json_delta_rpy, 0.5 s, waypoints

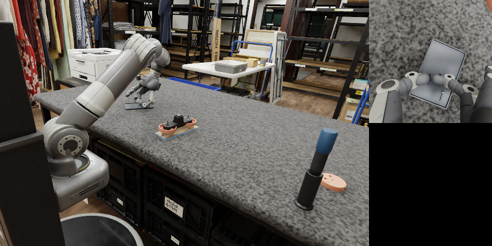R 575 195 10, -38 14 -91, 21 98 6, 5, tips 0 -15 158, 30 124 157, 0 13 160, -30 124 157. Base. Camera -236 -680 427, 75 53 -40, 60 -80 7

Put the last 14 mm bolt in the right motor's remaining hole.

{"arm": {"rotation": {"roll": 0.0, "pitch": 0.0, "yaw": 0.5}, "grip": 0.00, "thumb": {"thumb_x": 0.0, "thumb_y": 5.0, "thumb_z": 0.0}, "index": {"index_x": 0.0, "index_y": -0.1, "index_z": 0.1}, "middle": {"middle_x": 0.0, "middle_y": -5.0, "middle_z": 0.0}, "ring": {"ring_x": 0.0, "ring_y": -0.1, "ring_z": 0.1}}}
